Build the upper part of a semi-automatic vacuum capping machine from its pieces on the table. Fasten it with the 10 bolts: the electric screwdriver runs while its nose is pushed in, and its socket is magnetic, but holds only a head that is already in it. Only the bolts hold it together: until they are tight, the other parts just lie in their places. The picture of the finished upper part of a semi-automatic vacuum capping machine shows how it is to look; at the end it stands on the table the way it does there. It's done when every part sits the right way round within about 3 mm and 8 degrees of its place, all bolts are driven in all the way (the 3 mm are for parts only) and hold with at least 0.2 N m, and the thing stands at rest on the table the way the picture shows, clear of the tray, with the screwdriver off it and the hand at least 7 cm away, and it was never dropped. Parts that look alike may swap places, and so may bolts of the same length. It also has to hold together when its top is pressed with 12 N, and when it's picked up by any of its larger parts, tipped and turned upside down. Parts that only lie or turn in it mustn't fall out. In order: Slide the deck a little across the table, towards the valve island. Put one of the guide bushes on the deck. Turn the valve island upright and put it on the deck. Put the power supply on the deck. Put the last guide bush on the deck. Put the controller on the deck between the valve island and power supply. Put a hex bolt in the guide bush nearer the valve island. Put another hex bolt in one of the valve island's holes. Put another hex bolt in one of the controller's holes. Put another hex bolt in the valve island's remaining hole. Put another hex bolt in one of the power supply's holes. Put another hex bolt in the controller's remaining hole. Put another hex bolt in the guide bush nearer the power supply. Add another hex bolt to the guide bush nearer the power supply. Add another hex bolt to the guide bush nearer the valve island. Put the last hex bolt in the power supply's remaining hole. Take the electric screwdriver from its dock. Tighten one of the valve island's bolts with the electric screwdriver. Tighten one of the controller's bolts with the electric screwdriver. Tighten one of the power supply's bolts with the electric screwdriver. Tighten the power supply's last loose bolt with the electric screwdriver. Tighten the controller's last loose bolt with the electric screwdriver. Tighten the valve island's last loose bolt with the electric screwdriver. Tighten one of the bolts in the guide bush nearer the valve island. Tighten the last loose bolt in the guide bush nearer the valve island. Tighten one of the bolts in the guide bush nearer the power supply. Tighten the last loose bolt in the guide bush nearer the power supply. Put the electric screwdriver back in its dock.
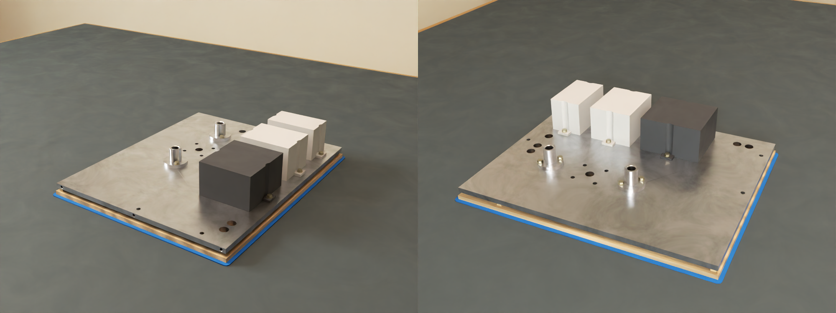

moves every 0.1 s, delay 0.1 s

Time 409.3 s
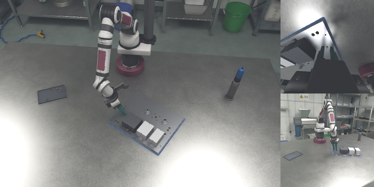C549 R479741425530594513459500591019

hold
R500499499
R500498499500500499500
R500497500502500496500
R499496500504500492500
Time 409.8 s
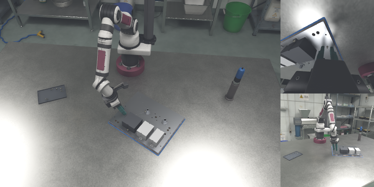C549 R479740425533593515459500591019

R499496499505500487500
R499497500507500483500
R498498500508500481500
R498498499508500479500
R498498499509500479500
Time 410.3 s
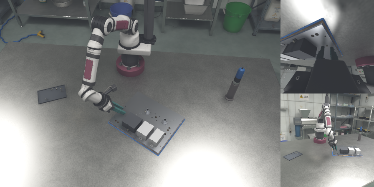C549 R478738425560576527458501591019

R497498499509500480500
R498498498508501482500
R498499498506501485500
R498499499504500489500
R499499500502500494500
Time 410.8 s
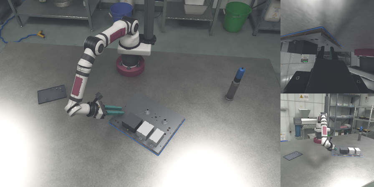C549 R476737424579550535459501591019

hold
R500500500500500499500
hold
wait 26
R501501501
R502502501
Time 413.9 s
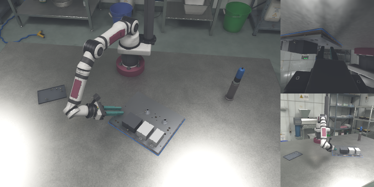C549 R476737424580548535459501591019

R503503501501499500500
R504503501
R504503501
R503503501
R502503501
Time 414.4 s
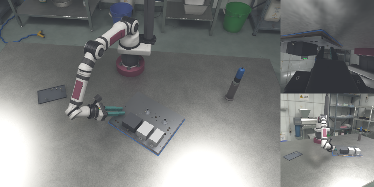C549 R478738425580548537458501591019

R501503501
hold
R500502500
R500502500
R500500500
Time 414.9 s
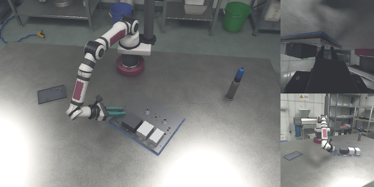C549 R479739425580547537458501591019

hold
R500500500
hold
hold
hold
R500500500500500500481
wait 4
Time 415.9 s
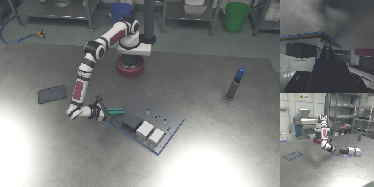C549 R478739425580548537458501591006

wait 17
R500498500
R500494500
R501487499499500501500
R503480498498499503500
R509476496496497506500
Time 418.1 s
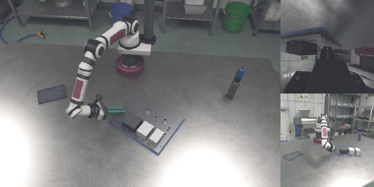C549 R479735425579549536458501591006

R515474492493495509500
R521474489490494513500
R525476487487493517500
R527480484485493519500
R529485482485493519500
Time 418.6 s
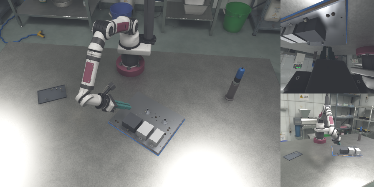C549 R489722419560573531448506585006

R530490482485492519500
R529493483485492519500
R528498483485492519500
R528502482485493519500
R528506481485493519500
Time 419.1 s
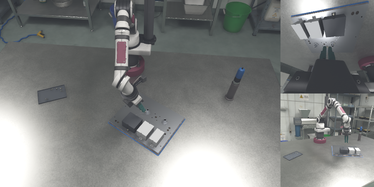C549 R505719410525596514433507574006

R528510480484492519500
R527515481484492518500
R527519482485493518500
R524522484487494515500
R518524487489495512500
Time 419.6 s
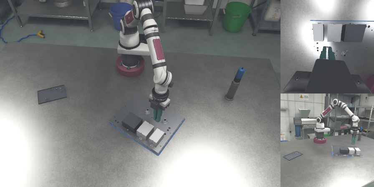C549 R521726399490599487422501563006

R510524490493496508500
R503522492496498504500
R499518494
R497513497
R497507499
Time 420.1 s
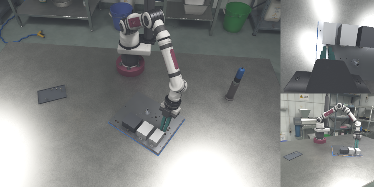C549 R525737395482596477419499559006

hold
R499501500
hold
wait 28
R500501499
R499502498
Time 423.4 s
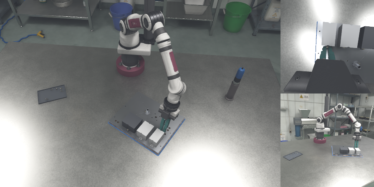C549 R524739395482596477419499559006

hold
hold
hold
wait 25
R500500500499500500500
R500501500
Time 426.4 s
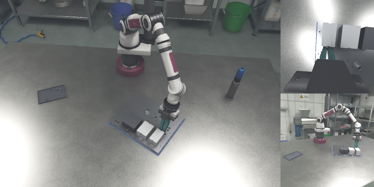C549 R524739394482595476419499559006

R499502500499500500500
R499503500499500500500
R499503500
hold
R500503500
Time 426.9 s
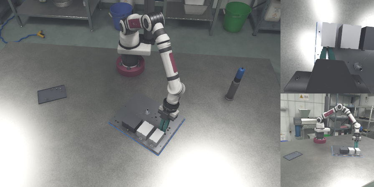C549 R524740394482595475419500559006

R500503500
R500502500
hold
R500501500500500500514
R500500500500500500505
hold
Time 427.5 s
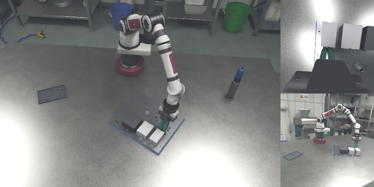C549 R524741394482595475419500559006

hold
hold
hold
hold
hold
